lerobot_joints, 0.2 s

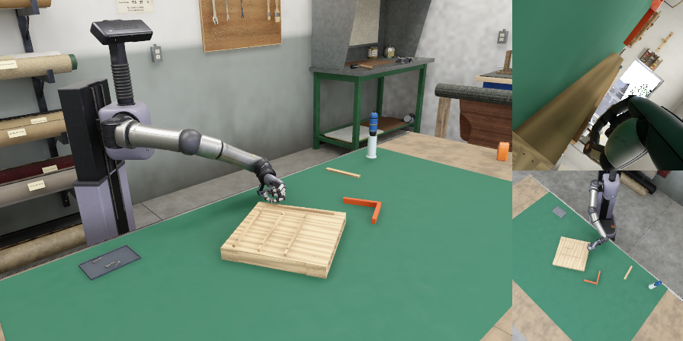R joints 89 14 52 54 -141 -94 41, 626 -271 61, -26 -94 -24, 96 -27 1, 0, tips 14 34 90, 16 45 91, 6 36 58, -8 35 52. Torso joints 665. Base. Camera 723 -1486 654, -11 92 -37, 99 10 -4
{"j1.pos": 88.8, "j2.pos": 13.8, "j3.pos": 52.4, "j4.pos": 53.6, "j5.pos": -141.4, "j6.pos": -94.1, "j7.pos": 41.0, "grip.pos": 0, "thumb_x.pos": 14.5, "thumb_y.pos": 33.6, "thumb_z.pos": 90.1, "index_x.pos": 15.8, "index_y.pos": 44.5, "index_z.pos": 91.3, "middle_x.pos": 5.7, "middle_y.pos": 36.2, "middle_z.pos": 58.1, "ring_x.pos": -8.3, "ring_y.pos": 34.9, "ring_z.pos": 51.8, "t1.pos": 664.7, "forward.pos": 0.0, "left.pos": 0.0, "turn_left.pos": 0.0}

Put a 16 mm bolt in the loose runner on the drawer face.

{"j1.pos": 88.1, "j2.pos": 13.5, "j3.pos": 52.2, "j4.pos": 52.7, "j5.pos": -141.4, "j6.pos": -93.7, "j7.pos": 41.3, "grip.pos": 0, "thumb_x.pos": 14.8, "thumb_y.pos": 35.4, "thumb_z.pos": 89.2, "index_x.pos": 15.7, "index_y.pos": 43.0, "index_z.pos": 90.4, "middle_x.pos": 5.6, "middle_y.pos": 36.3, "middle_z.pos": 57.5, "ring_x.pos": -8.3, "ring_y.pos": 34.9, "ring_z.pos": 51.9, "t1.pos": 664.7, "forward.pos": 0.1, "left.pos": 0.2, "turn_left.pos": 0.0}
